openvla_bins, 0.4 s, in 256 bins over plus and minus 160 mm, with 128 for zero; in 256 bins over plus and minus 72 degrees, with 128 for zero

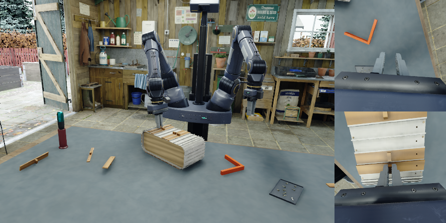R -41 77 1273, 9 98 16, -70 18 -69, 7. L 415 5 1167, -3 96 28, 70 -18 69, 24. Base. Camera 567, 3 -96 -28

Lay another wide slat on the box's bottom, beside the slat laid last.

127 127 129 130 127 131 0 128 128 128 128 128 128 55 128 128 128
